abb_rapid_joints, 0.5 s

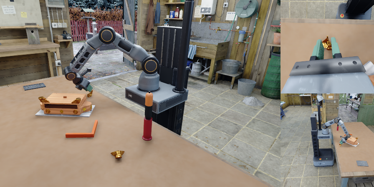R joints 38 50 91 -29 74 147, 333 -322 61, -67 -7 -74, -19 98 7, 24. Torso joints 458. Base. Camera 922 816 549, -64 -66 -39, -73 69 3
MoveAbsJ [37.9,49.9,90.5,-28.8,74.5,146.5], vmax, fine, tool0;
g_MoveTo 24.3;
Set_torso [458.1];
Set_base [0.0,0.0,0.0];

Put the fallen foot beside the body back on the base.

MoveAbsJ [37.9,50.1,90.8,-28.8,73.9,146.7], vmax, fine, tool0;
g_MoveTo 21.3;
